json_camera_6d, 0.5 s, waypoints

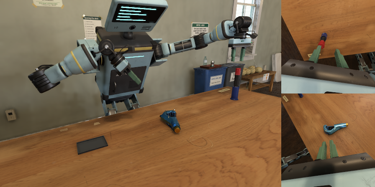R -13 -60 767, 67 69 26, 6 30 -95, 12. L 596 -211 982, 4 95 29, -99 7 -9, 46. Base. Camera 1143, -5 -95 -29
{"right": {"position": [-0.013, -0.060, 0.767], "rotation": [0.738, -0.656, -0.161, 0.056, 0.296, -0.953], "gripper": 0.012}, "left": {"position": [0.596, -0.211, 0.982], "rotation": [0.102, 0.289, -0.952, -0.994, 0.069, -0.086], "gripper": 0.046}, "base": [0.000, 0.000, 0.000]}

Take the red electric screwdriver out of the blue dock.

{"right": {"position": [-0.012, -0.059, 0.768], "rotation": [0.738, -0.655, -0.161, 0.055, 0.296, -0.953], "gripper": 0.012}, "left": {"position": [0.622, -0.196, 1.007], "rotation": [0.138, 0.286, -0.948, -0.990, 0.079, -0.120], "gripper": 0.046}, "base": [0.000, 0.000, 0.000]}
